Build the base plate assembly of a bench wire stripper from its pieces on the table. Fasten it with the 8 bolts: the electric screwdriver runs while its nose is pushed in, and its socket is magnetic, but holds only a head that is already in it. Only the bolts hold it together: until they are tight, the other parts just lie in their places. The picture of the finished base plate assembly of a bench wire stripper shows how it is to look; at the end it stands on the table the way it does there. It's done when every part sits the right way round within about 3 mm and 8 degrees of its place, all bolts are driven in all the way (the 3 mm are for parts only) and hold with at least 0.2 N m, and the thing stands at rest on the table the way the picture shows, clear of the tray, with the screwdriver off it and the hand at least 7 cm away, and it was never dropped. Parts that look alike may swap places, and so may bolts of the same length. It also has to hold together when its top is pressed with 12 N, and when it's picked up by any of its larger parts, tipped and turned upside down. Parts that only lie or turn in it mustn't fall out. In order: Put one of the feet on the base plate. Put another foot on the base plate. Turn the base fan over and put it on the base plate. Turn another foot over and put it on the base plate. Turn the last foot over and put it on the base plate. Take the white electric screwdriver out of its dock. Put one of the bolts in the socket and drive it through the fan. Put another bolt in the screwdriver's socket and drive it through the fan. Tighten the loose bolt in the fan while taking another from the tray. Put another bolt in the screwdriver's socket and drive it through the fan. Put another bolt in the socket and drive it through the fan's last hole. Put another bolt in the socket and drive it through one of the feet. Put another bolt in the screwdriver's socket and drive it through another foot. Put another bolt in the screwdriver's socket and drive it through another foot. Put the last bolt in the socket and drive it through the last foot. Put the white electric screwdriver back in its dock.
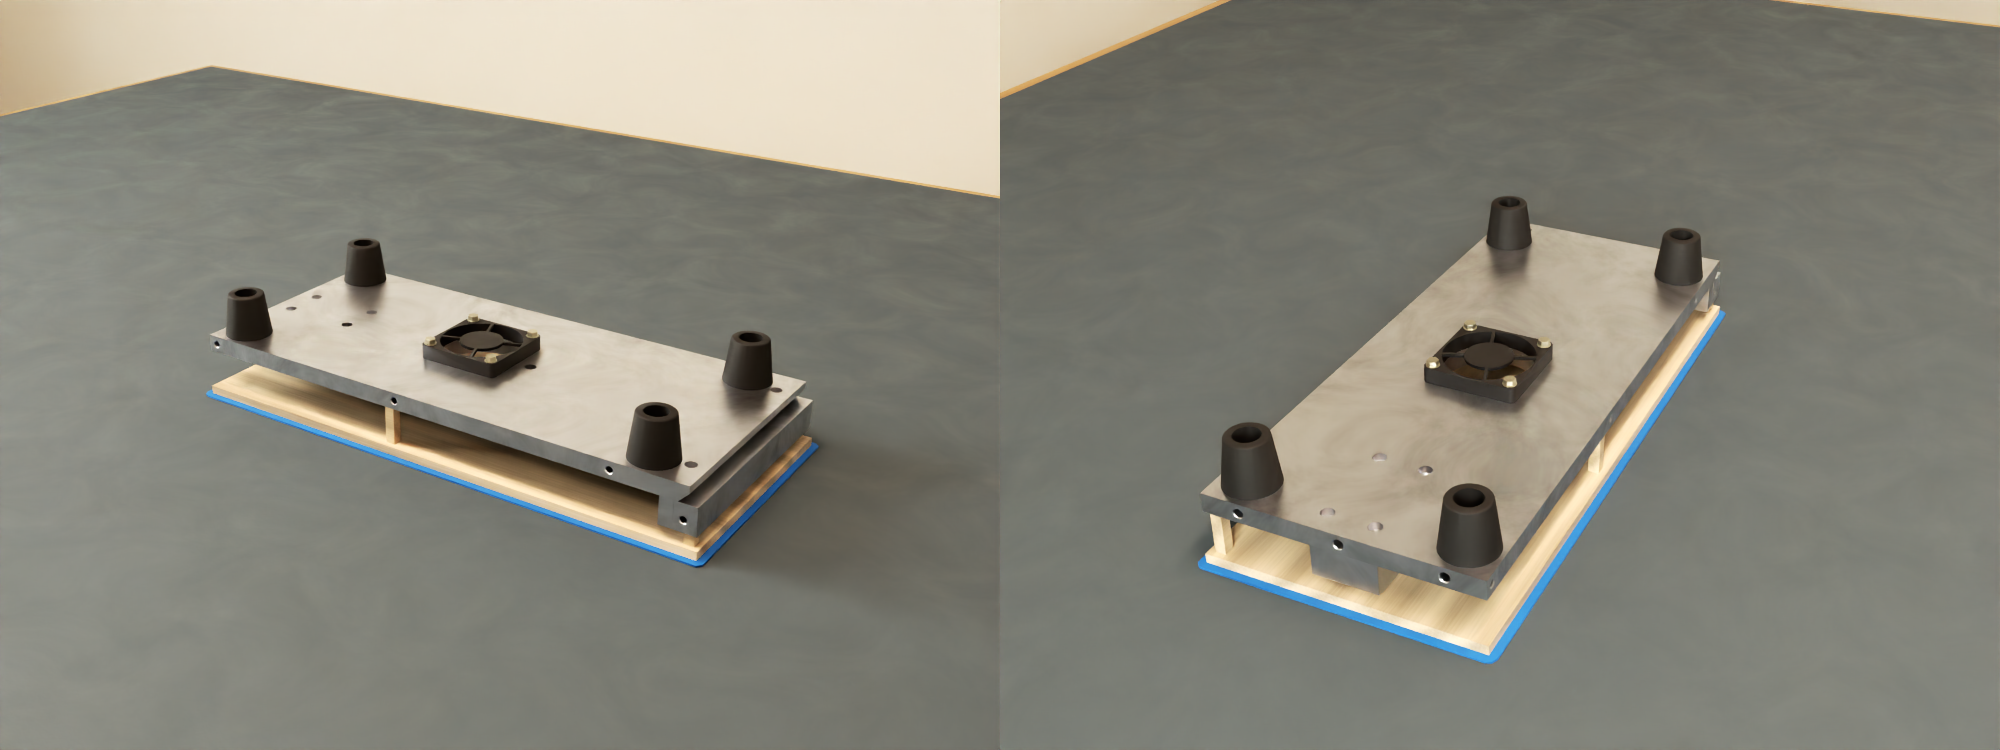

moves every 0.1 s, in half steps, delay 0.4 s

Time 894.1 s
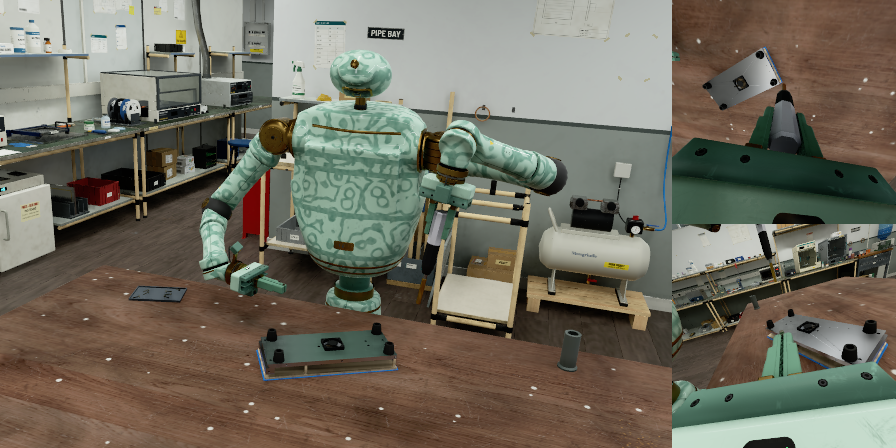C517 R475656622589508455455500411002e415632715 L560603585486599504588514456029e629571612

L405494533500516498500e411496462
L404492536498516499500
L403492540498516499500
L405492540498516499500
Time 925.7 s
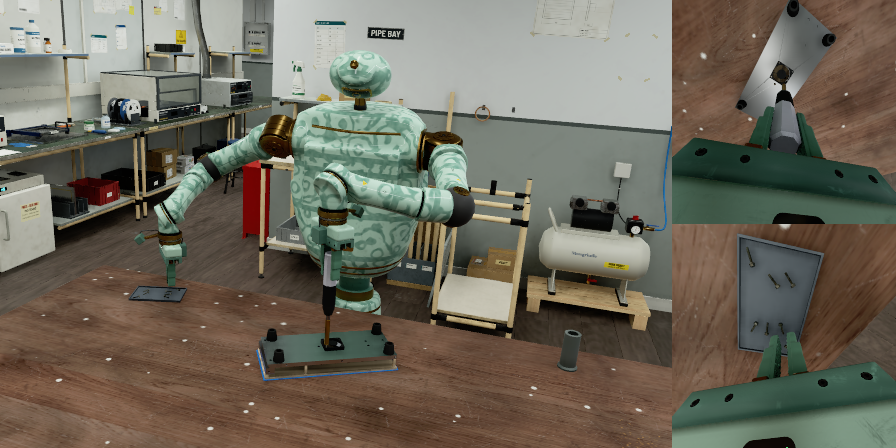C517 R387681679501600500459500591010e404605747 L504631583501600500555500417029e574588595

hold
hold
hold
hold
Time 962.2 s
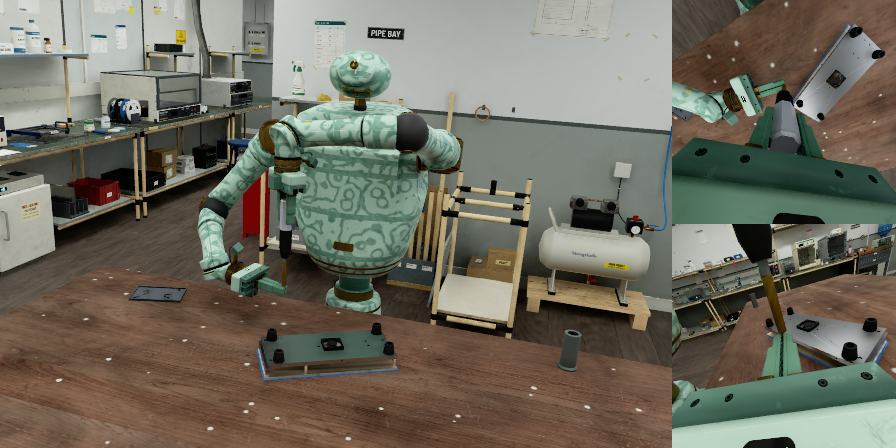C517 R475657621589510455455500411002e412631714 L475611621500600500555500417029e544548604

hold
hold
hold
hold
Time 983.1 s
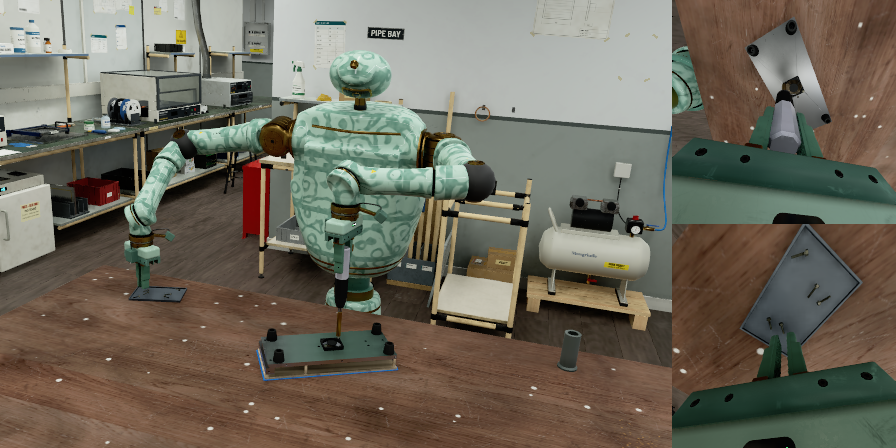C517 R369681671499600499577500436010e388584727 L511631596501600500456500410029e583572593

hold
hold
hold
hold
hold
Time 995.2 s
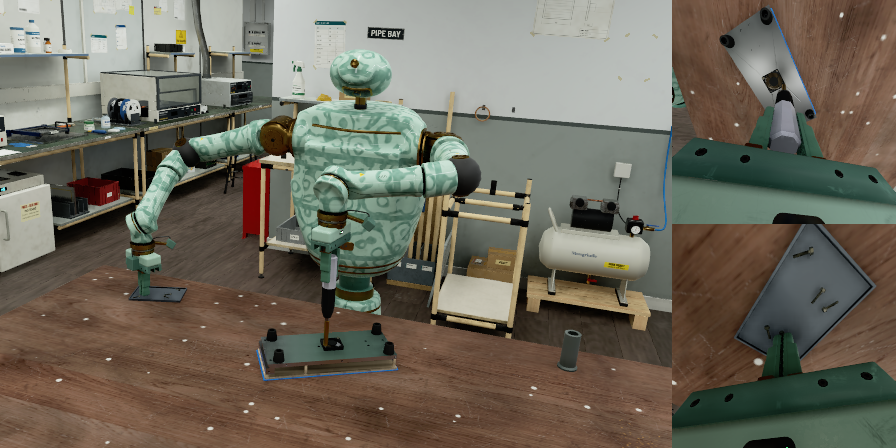C517 R369687671499600499577500436002e389590728 L503632583500600500456500410029e574570593

L496506501
L498508499
L499508496
L501506498
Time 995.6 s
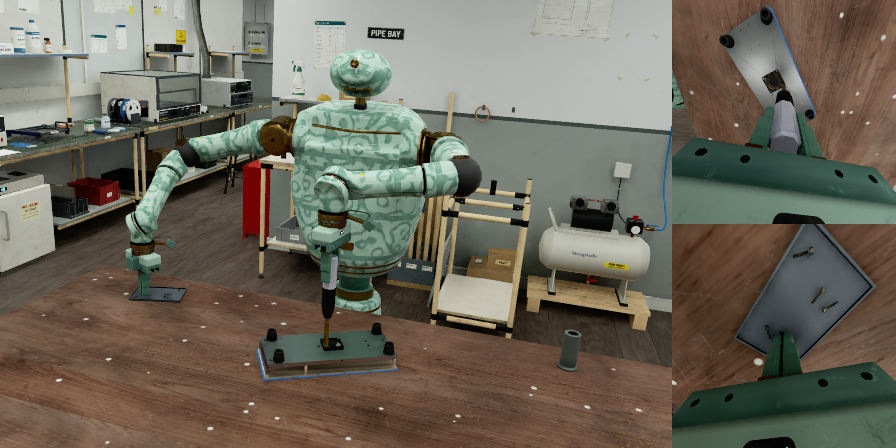C517 R369687671499600499577500436002e389590728 L503633584500600499456500410029e575570593

L504506499
L506506501
L502508501
hold
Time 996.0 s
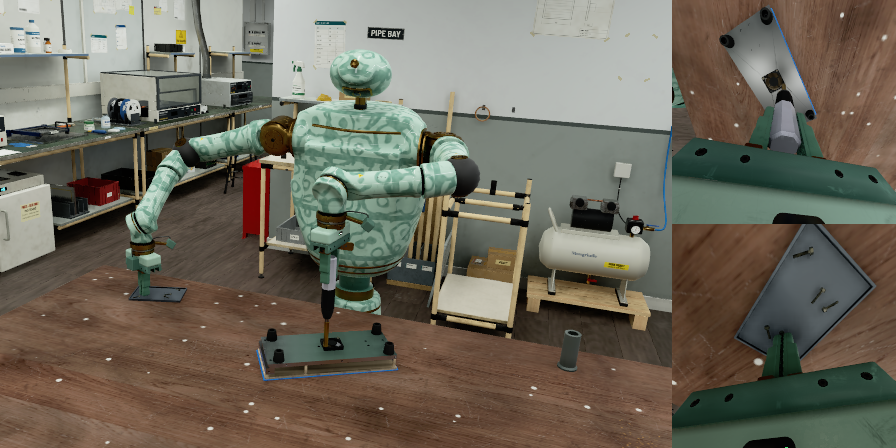C517 R369687671499600499577500436002e389590728 L503633583501600500456501410029e574570593

L498506500
hold
hold
hold
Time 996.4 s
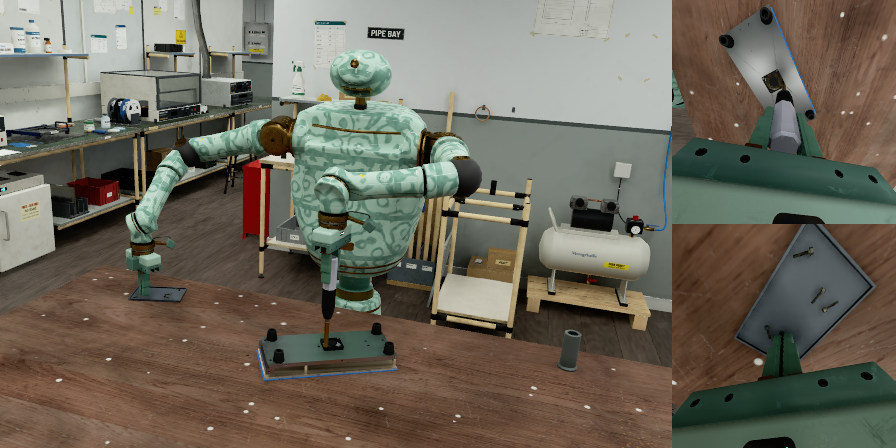C517 R369687671499600499577500436002e389590728 L503633583500600500456500410029e575570593

hold
hold
L502508501
hold
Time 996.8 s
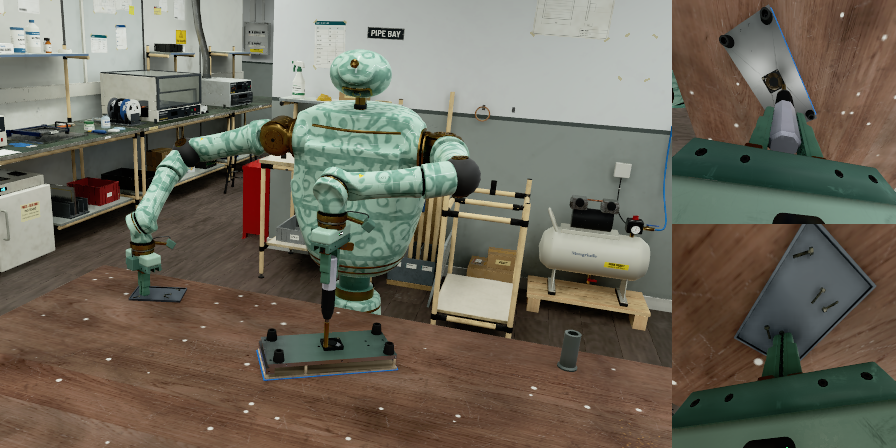C517 R369687671499600499577500436002e389590728 L503633583501600500456500410029e574570593

hold
L500506500
hold
hold
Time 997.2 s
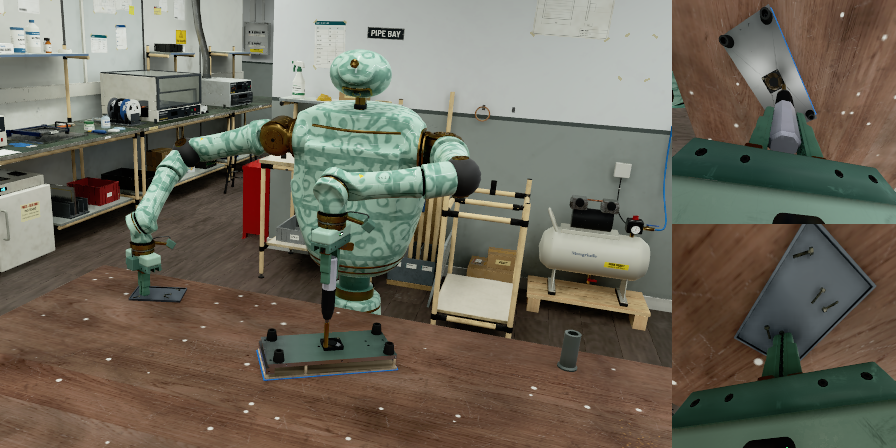C517 R369687671499600499577500436002e389590728 L503633584500600500456500410029e574570593

hold
hold
hold
hold
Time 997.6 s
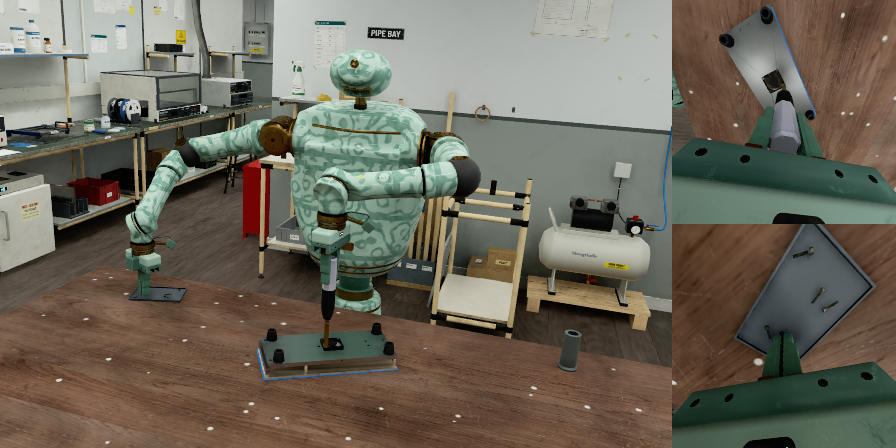C517 R369687671499600499577500436002e389590728 L503633583501600500457500410029e574570593

L500508500
hold
hold
hold
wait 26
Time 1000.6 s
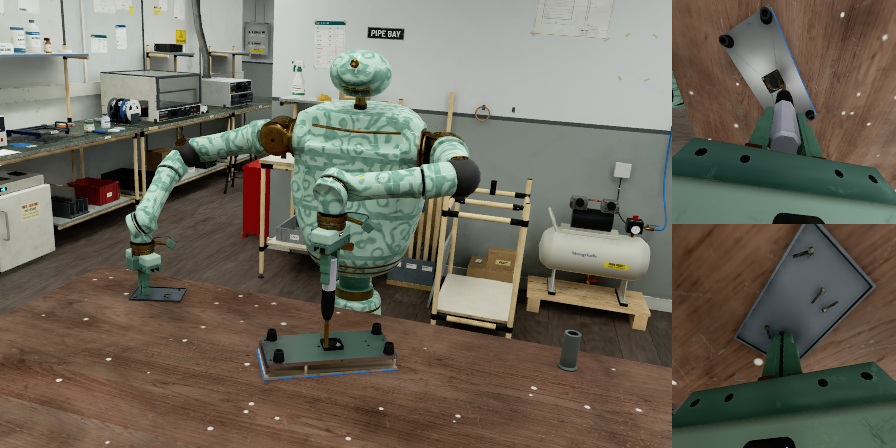C517 R369687671499600499577500436002e389590728 L503634583501600500456500410029e574570593

hold
hold
hold
hold
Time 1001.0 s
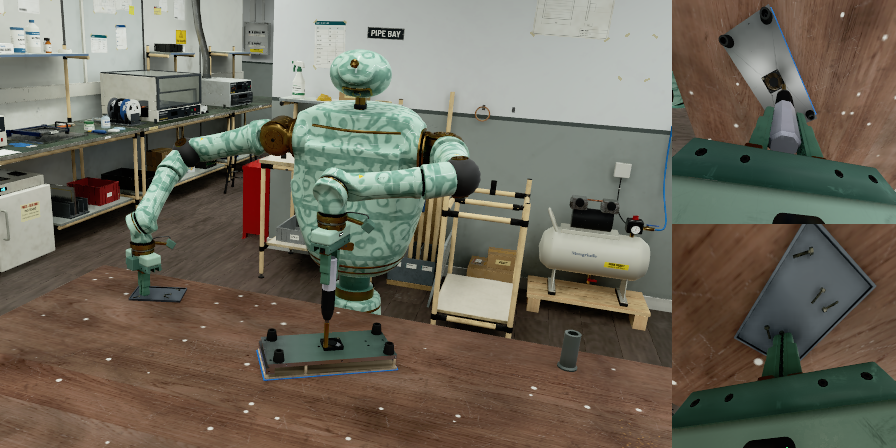C517 R369687671499600499577500436002e389590728 L503634583501600500456500410029e574570593

hold
hold
hold
hold
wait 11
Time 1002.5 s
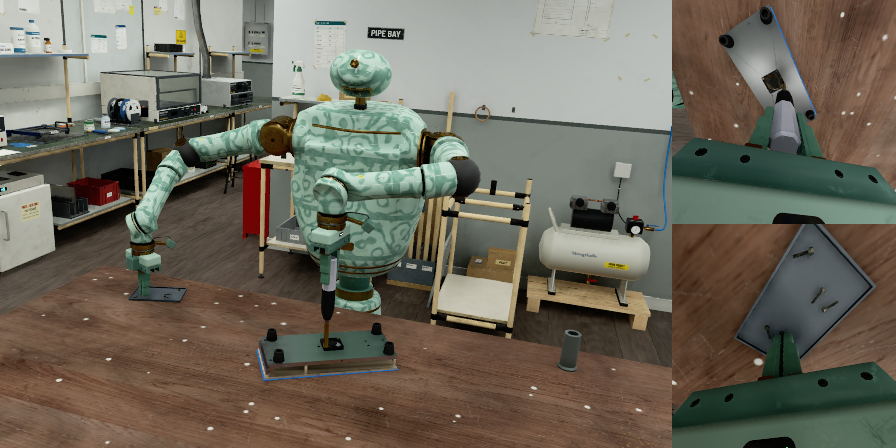C517 R369687671499600499577500436002e389590728 L503634583501600500456500410029e574570593

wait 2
R500500500
R500494500 L502504501
R500484500 L502500501
R501470498500502500500 L500494500
R507458496500504498500 L500486500
R522452490498508492500 L498474500
R539450484495514489500 L497458505
R559456473493522481500 L490452517
R575464463491528471500 L480448529
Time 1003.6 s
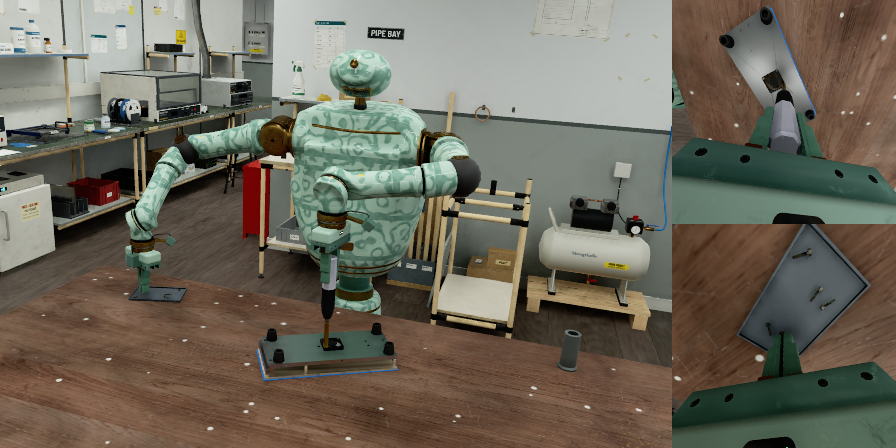C517 R369684671499600499577500436002e389587728 L503633583501600500456500410029e574570593

R586470456490532465500 L466448545
R594474455490534459500 L455452560
R598474456491534455500 L450454572
R598476454491534455500 L446454575
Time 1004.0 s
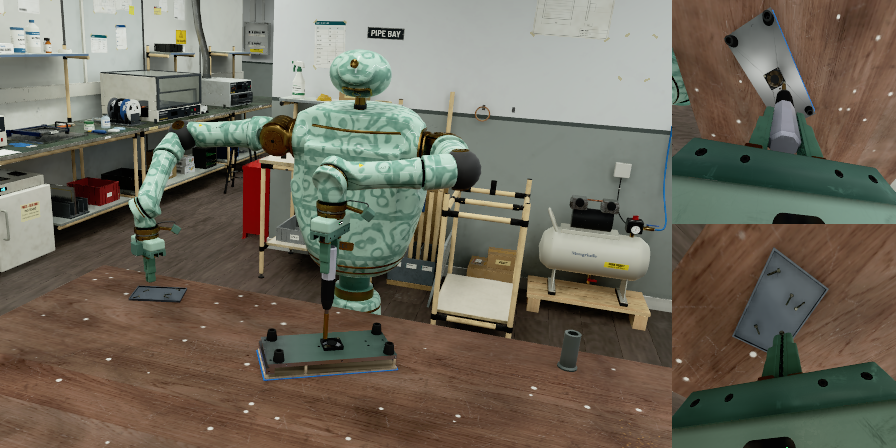C517 R377674668507600495569492428002e387576727 L502626585501600500456500410029e574565593

R598476454493532452500 L446456575
R598478454496530450500 L448460572
R593480453498528449500 L451464571
R592482453500528451500 L455468571
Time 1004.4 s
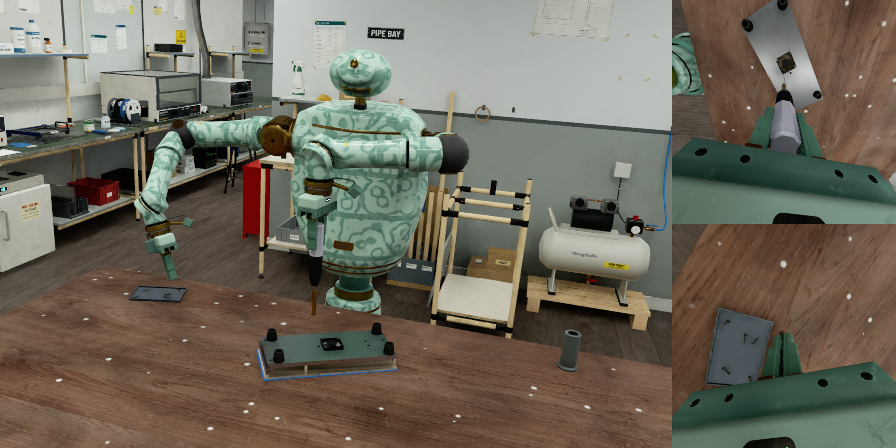C517 R396668658531594484545471415002e387576727 L493616596501600500456500410029e565557595

R595484452502526450500 L460476557
R600484453504524448500 L467486543
R598488456505522445500 L479496526
R593490459506518447500 L493502512
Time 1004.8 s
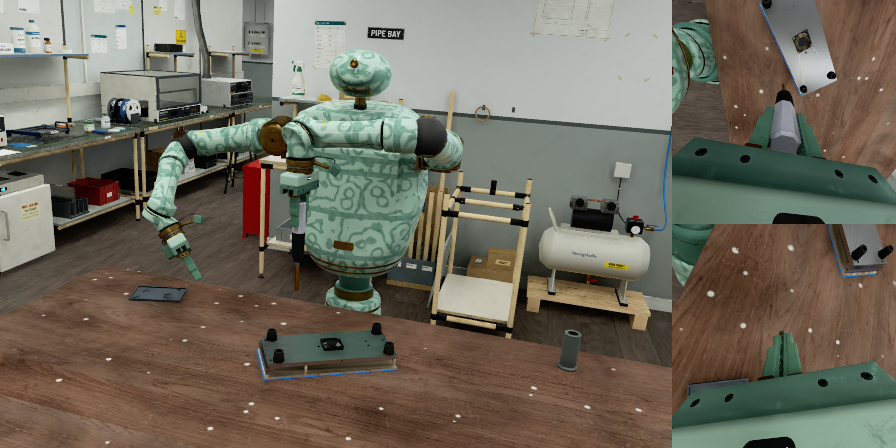C517 R416663648557578472512459410002e388586727 L482608612501600500456500410029e553549600

R591492459508516447500 L499504504
R587494460510514448500
R587496460513512452500
R588498462514510455500e562580477
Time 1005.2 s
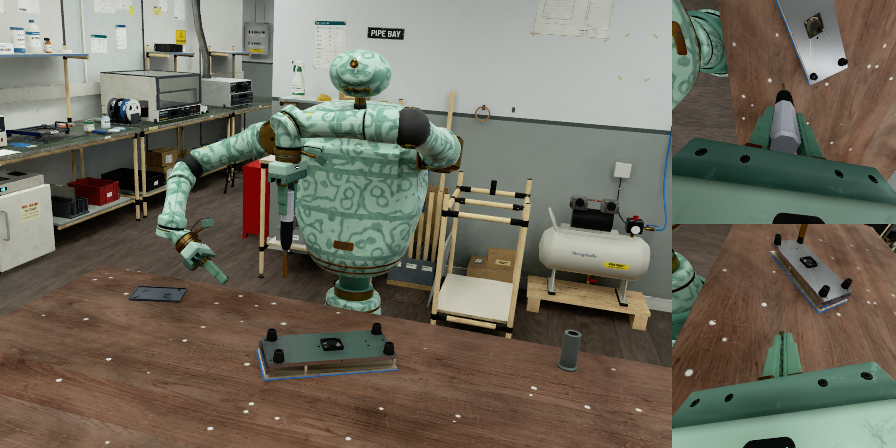C517 R436660639576553462481463409002e393602726 L475605622501600500456500410029e545546605

R582496466512506464500
R573494470510504473500
R558490476506502484500
R543490483504502493500
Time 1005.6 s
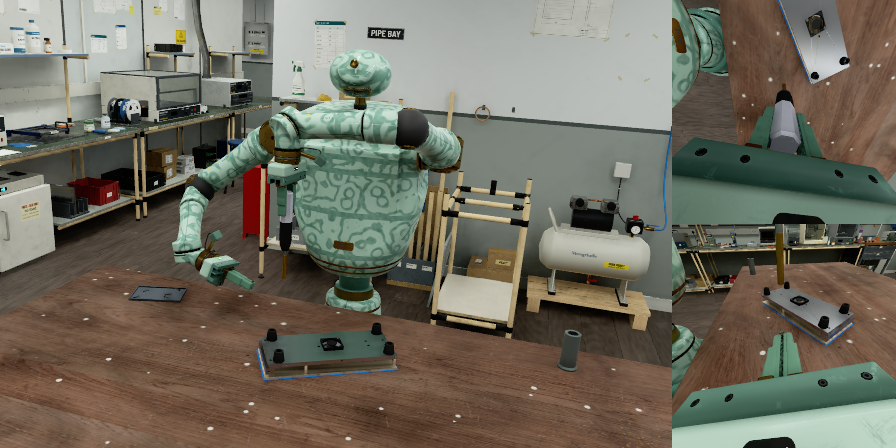C517 R455659630587525457461482410002e402618721 L474606622501600500456500410029e544546605

R529490491
R517492496
R508494498
hold
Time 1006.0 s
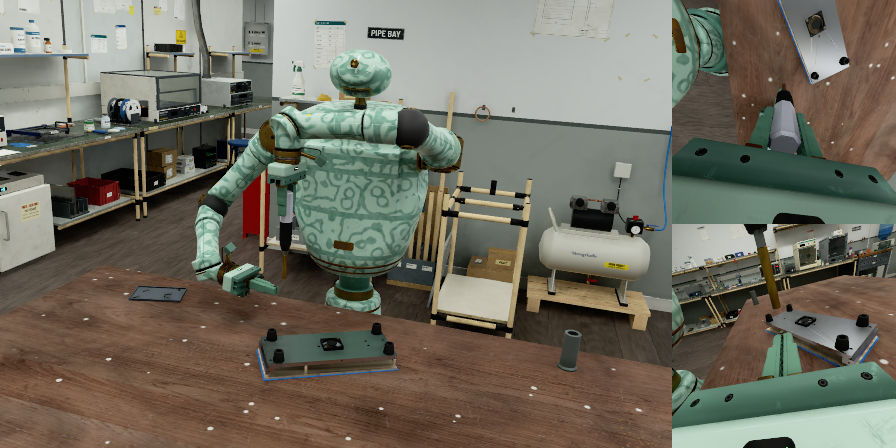C517 R471658623589509456456498410002e412629716 L474606622501600500456500410029e544546605

hold
hold
hold
hold
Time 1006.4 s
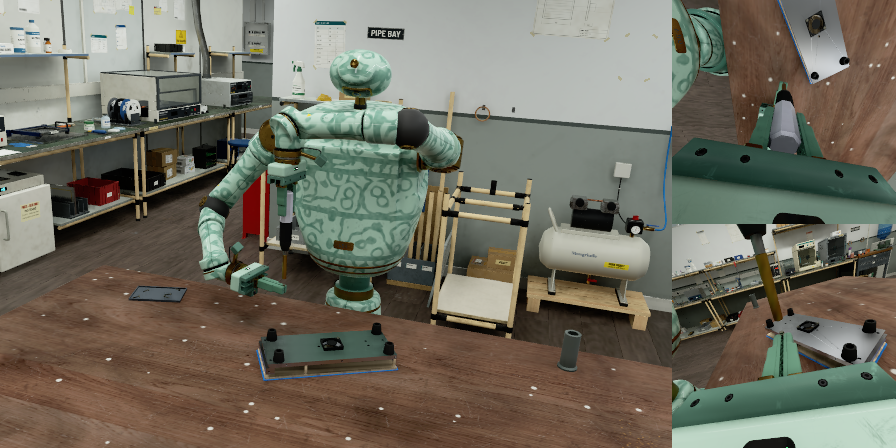C517 R475657622589509455455499411002e413630714 L474606622501600500456500410029e544546605

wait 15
L502502501
L502504501
L500506500
L498506500
L500506502
L500506502
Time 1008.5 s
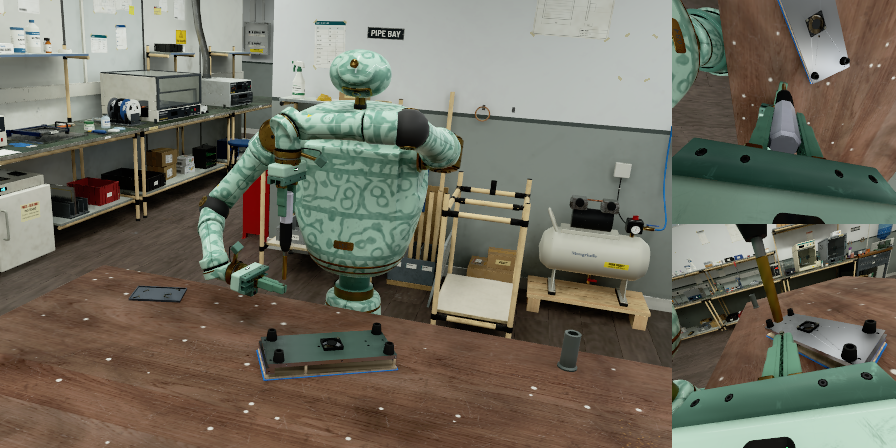C517 R475657622589509455455499411002e413630714 L475606622501600500456500410029e545546605

R502498500 L500506502
L500504502
L500504500
L500506500
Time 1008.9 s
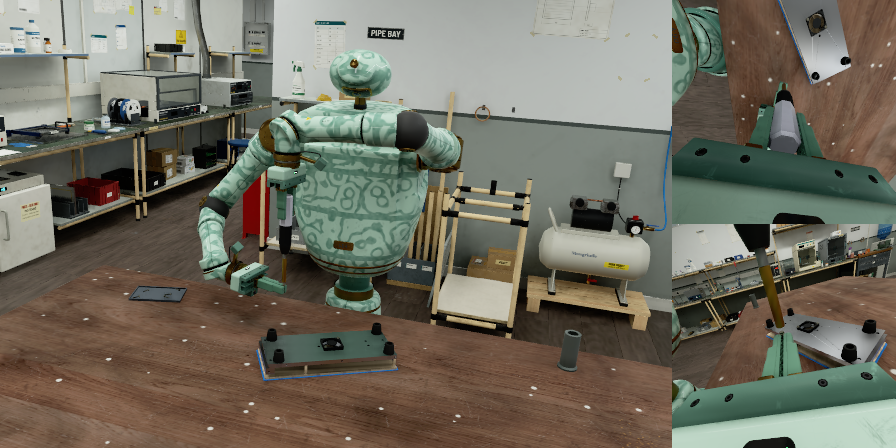C517 R475657622589509455455499411002e413630714 L474608622501600500456500410029e544548604

L500506500
L502506501
L502508501
L502508501
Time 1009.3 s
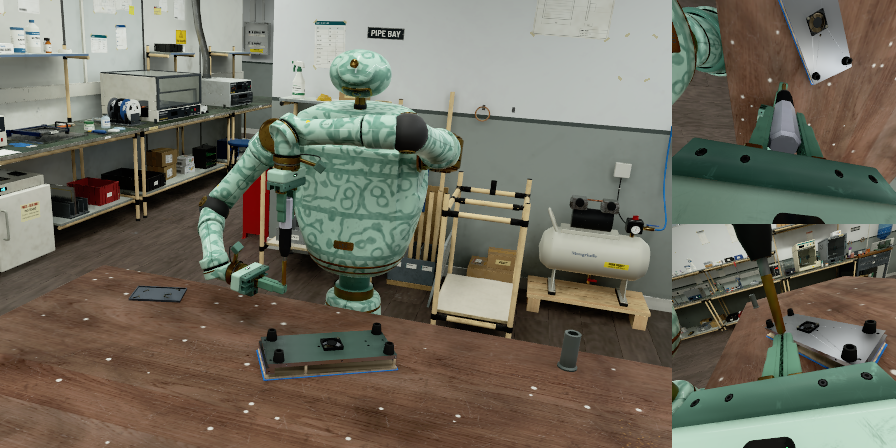C517 R475657622589509455455499411002e413630714 L474610622501600500456500410029e544549604

L502508501
L502508501
hold
L500506502
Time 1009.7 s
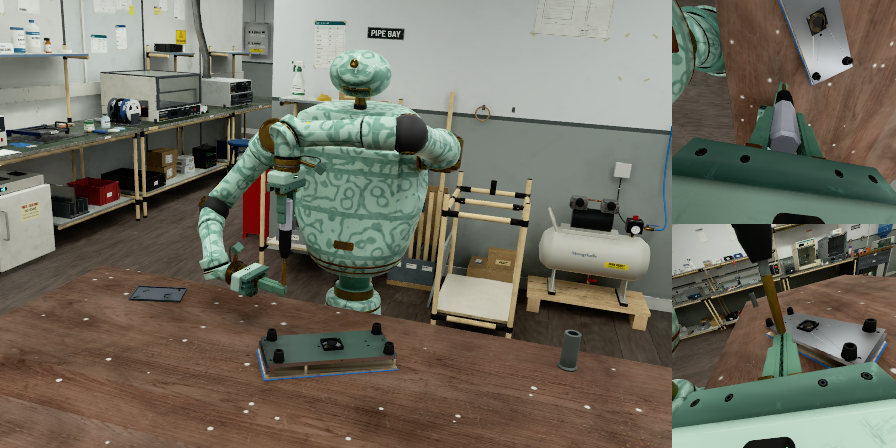C517 R475657622589510455455499411002e413630714 L474611622500600500456500410029e544549604

hold
hold
hold
hold
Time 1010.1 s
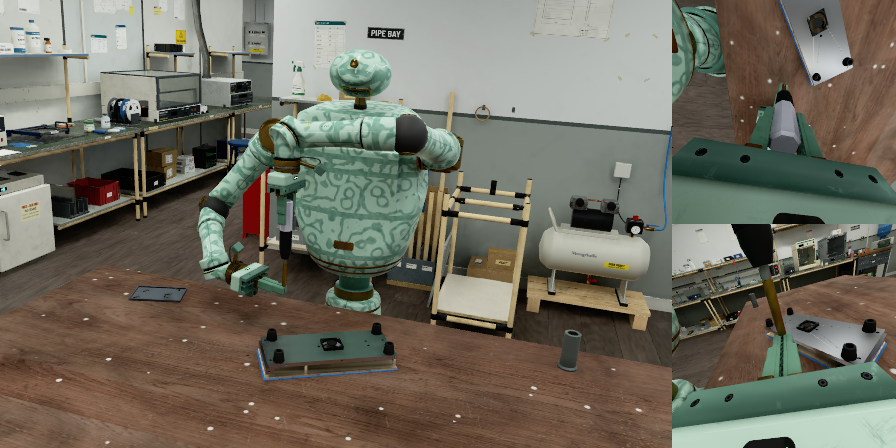C517 R475657622589510455455499411002e413630714 L474611622501600500456500410029e544550604

hold
hold
hold
hold
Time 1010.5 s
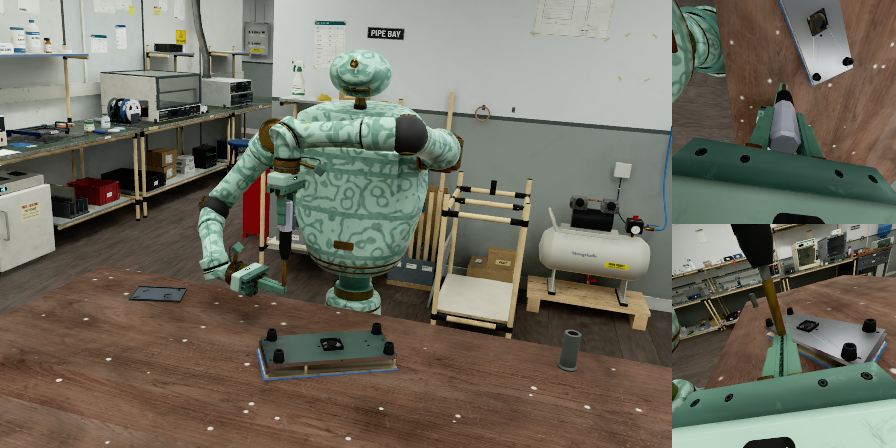C517 R475657622589510455455499411002e413630714 L474611622501600500456500410029e544550604

hold
hold
hold
hold
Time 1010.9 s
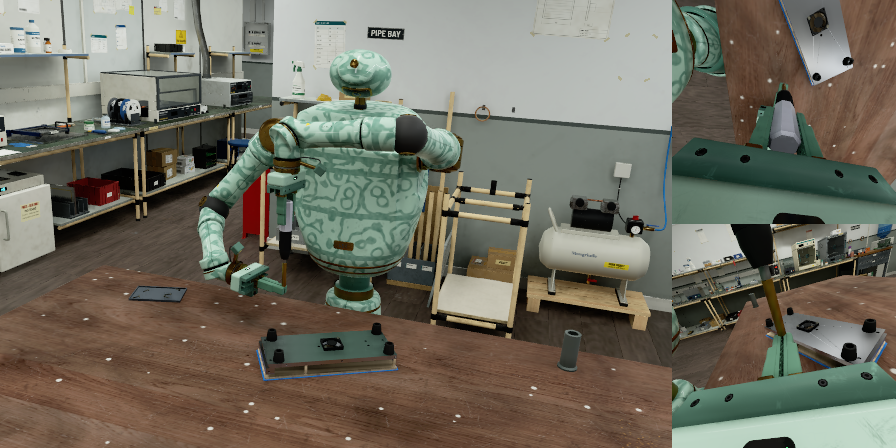C517 R475657622589510455455499411002e413630714 L474611622501600500456500410029e544550604

hold
hold
hold
hold
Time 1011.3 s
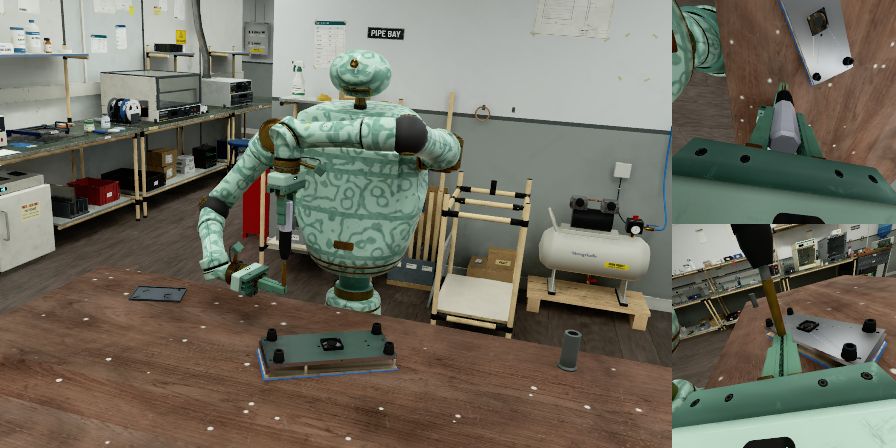C517 R475657622589510455455499411002e413630714 L474611622501600500456500410029e544550604

hold
hold
hold
hold
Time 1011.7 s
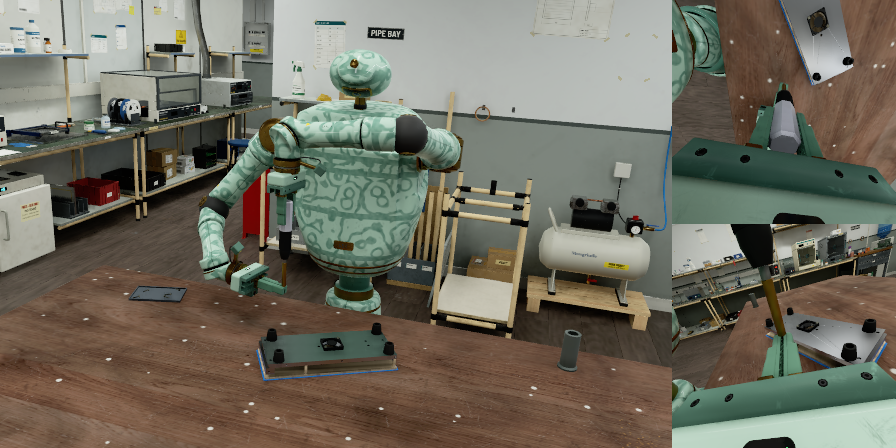C517 R475657622589510455455499411002e413630714 L474611622501600500456500410029e544550604

hold
hold
hold
hold
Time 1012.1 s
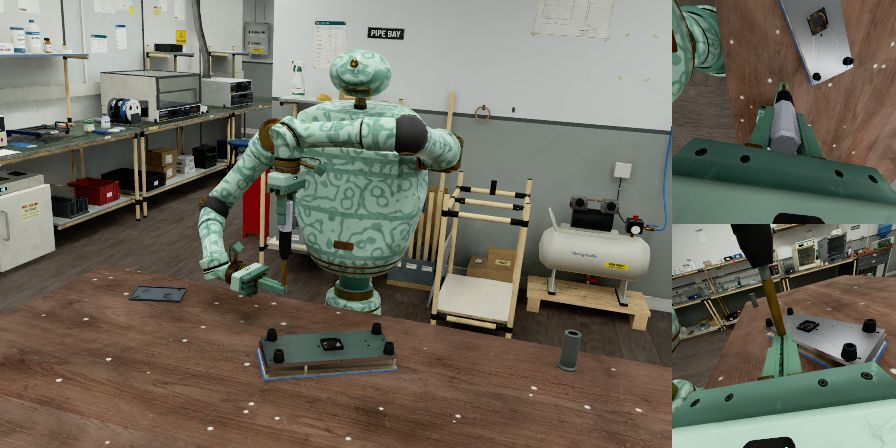C517 R475657622589510455455499411002e413630714 L474611622501600500456500410029e544550604

hold
hold
hold
hold
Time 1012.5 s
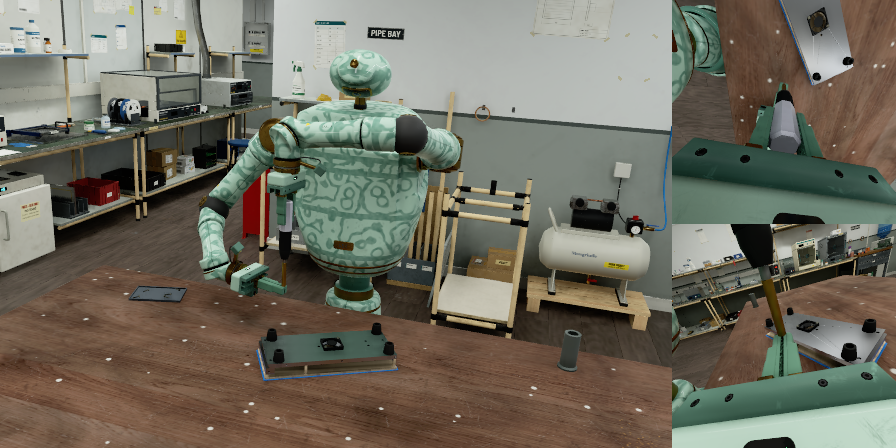C517 R475657622589510455455499411002e413630714 L474611622501600500456500410029e544550604

hold
hold
hold
hold
